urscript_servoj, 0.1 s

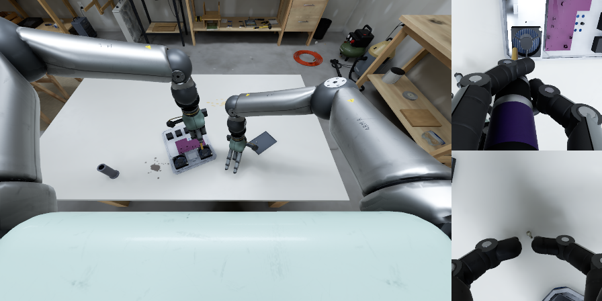R joints 81 10 -113 80 -73 -3 9, 491 -73 57, -9 -13 -99, -89 46 2, 9, tips 0 -14 129, 23 103 129, 0 12 131, -23 102 130. L joints 103 28 -112 107 -70 2 8, 513 119 218, 7 -1 -100, 94 34 7, 24, tips 0 9 144, 23 -2 147, 0 -33 146, -23 10 140. Torso joints 800. Base. Head 0 60. Camera 123 0 749, 49 0 -87, 0 -100 0
servoj([1.4130, 0.1730, -1.9654, 1.3917, -1.2737, -0.0486, 0.1499]) # right
rq_move(238) # right
set_thumb([0.000, -0.014, 0.129]) # right
set_index([0.023, 0.103, 0.129]) # right
set_middle([0.000, 0.012, 0.131]) # right
set_ring([-0.023, 0.102, 0.130]) # right
servoj([1.7946, 0.4854, -1.9525, 1.8658, -1.2257, 0.0346, 0.1366]) # left
rq_move(207) # left
set_thumb([0.000, 0.009, 0.144]) # left
set_index([0.023, -0.002, 0.147]) # left
set_middle([0.000, -0.033, 0.146]) # left
set_ring([-0.023, 0.010, 0.140]) # left
set_torso([0.800])
set_base([0.000, 0.000, 0.0000])
set_head([-0.0015, 1.0488])

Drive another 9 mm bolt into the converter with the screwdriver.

servoj([1.4246, 0.0852, -2.0187, 1.3190, -1.2818, -0.0125, -0.0706]) # right
set_index([0.023, 0.102, 0.129]) # right
set_middle([0.000, 0.013, 0.131]) # right
set_ring([-0.023, 0.103, 0.130]) # right
servoj([1.7958, 0.4859, -1.9513, 1.8664, -1.2266, 0.0371, 0.1365]) # left
rq_move(236) # left
set_thumb([0.000, -0.010, 0.134]) # left
set_index([0.023, -0.001, 0.146]) # left
set_middle([0.000, -0.006, 0.138]) # left
set_ring([-0.023, 0.011, 0.140]) # left
set_base([0.000, 0.000, -0.0003])
